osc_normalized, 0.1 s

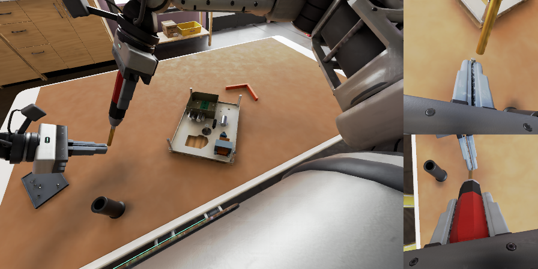R 414 28 1039, -5 58 -81, 100 9 0, 31. L 409 143 903, 6 -73 -68, -100 -9 0, 2. Base. Head -25 54. Camera 106 -31 1249, 53 -25 -81, -42 -91 0

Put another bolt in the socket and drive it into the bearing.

[0.000, 0.000, 0.000, 0.000, 0.000, 0.000, 1.00, 0.000, 0.000, 0.000, 0.000, 0.000, 0.000, 1.00, 0.000, 0.000, 0.000, 0.000, 0.000]
